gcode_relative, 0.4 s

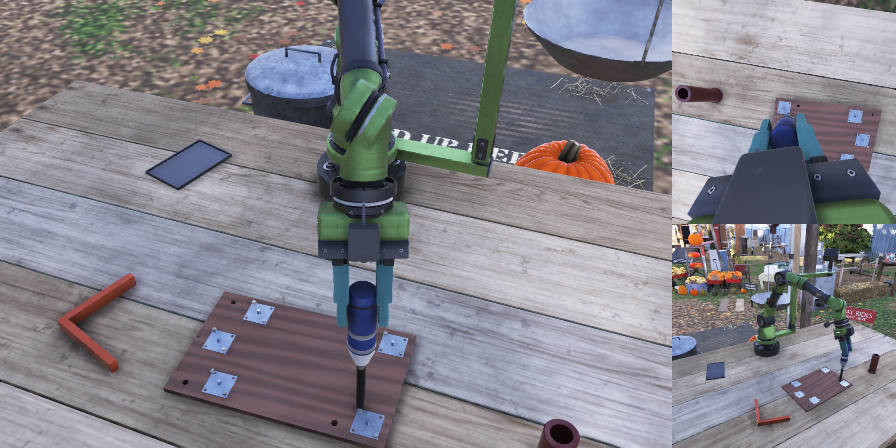R 493 173 963, 33 13 -93, 34 -94 0, 34. Camera 966 331 1502, -72 -29 -64, -36 93 -1

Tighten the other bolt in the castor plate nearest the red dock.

G91 G1 X0.3 Y-0.9 Z2.0 A0.0 B0.0 C0.0 S0.4
